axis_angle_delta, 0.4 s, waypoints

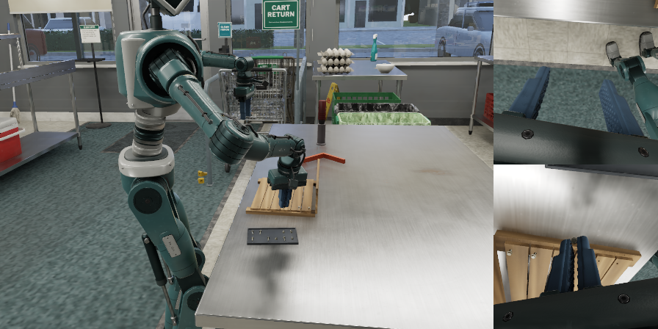R 372 -225 65, -3 27 -96, -100 -10 0, 6. L 373 336 230, 0 0 -100, -50 -86 1, 56. Base. Camera -9 -1483 631, 19 93 -32, 98 -21 -2

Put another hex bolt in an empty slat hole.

right position: 1.6 3.3 0.3; rotation: -0.84 -0.15 0.52 16.3; gripper: 0.0
left position: 0.0 0.0 0.0
base: 0.0 0.0 0.0
